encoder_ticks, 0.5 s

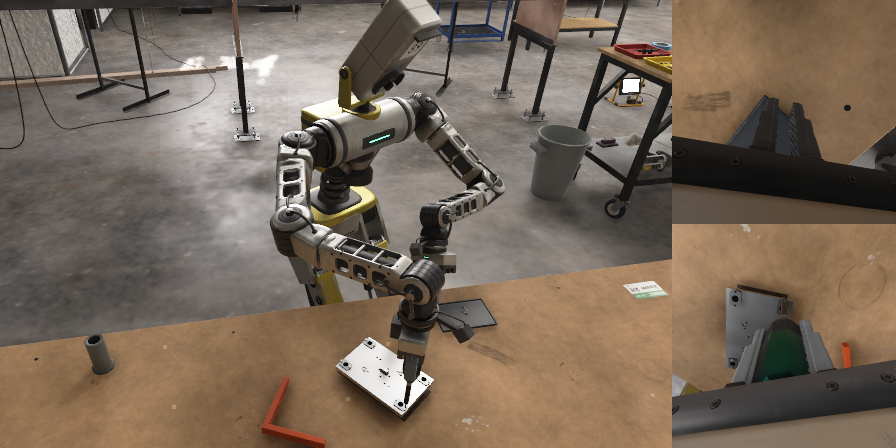R joints 84 42 -76 58 81 -94 -17, 572 -347 167, 2 2 -100, 53 -85 0, 35. L joints 55 12 -78 104 37 -78 -10, 413 -85 70, 37 -34 -86, -92 2 -40, 14. Torso joints 380. Base. Camera 944 -883 925, -62 55 -57, 65 76 2
2998,2523,1183,2706,2973,977,1857,35,2674,2189,1159,3233,2466,1157,1935,14,380,0,0,2048

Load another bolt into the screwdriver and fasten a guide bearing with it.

3000,2523,1184,2707,2974,976,1858,25,2649,2121,1265,3127,2546,978,2237,14,379,0,0,2048
